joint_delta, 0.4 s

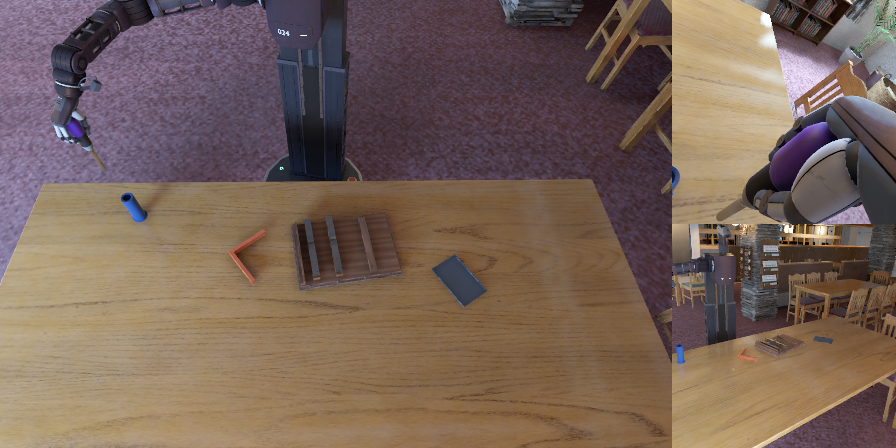R joints 78 68 -75 64 77 -55 21, 569 -498 314, 3 9 -100, 93 -37 -1, 22, tips 14 21 104, 19 55 105, 5 57 104, -9 36 47, -18 35 43. Torso joints 762. Base. Camera 1221 345 1180, -52 -9 -85, -21 98 2

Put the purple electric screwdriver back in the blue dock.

R498467496491474502536486t500516495i500496499m500491496r500500500l501499500 B500500500
